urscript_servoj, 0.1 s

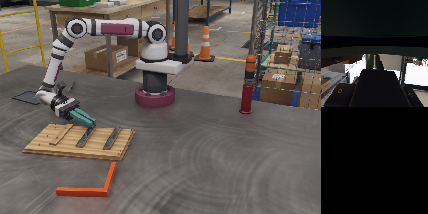R joints 45 76 80 17 114 -13, 354 -74 801, 17 97 -19, -98 19 9, 5. Camera 1176 582 1318, -82 -39 -41, -42 91 -1
servoj([0.7802, 1.3336, 1.3940, 0.2886, 1.9860, -0.2281])
rq_move(238)

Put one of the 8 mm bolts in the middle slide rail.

servoj([0.7806, 1.3404, 1.3863, 0.2877, 1.9862, -0.2273])
rq_move(240)
